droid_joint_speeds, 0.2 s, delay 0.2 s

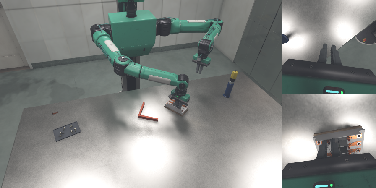R joints 83 -11 -97 53 -92 81 -61, 636 173 45, 0 0 -100, -81 -58 0, 11. L joints 85 81 -83 125 90 -92 -10, 434 401 152, 0 0 -100, -81 -58 1, 11. Torso joints 558. Base. Camera 1457 -287 943, -74 19 -65, 25 97 -1

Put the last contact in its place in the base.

[0.03, 0.00, 0.02, 0.02, 0.02, 0.03, 0.01, 0.90, 0.00, 0.00, 0.00, 0.00, 0.00, 0.00, 0.00, 0.90, 0.000, 0.000, 0.000, 0.00]
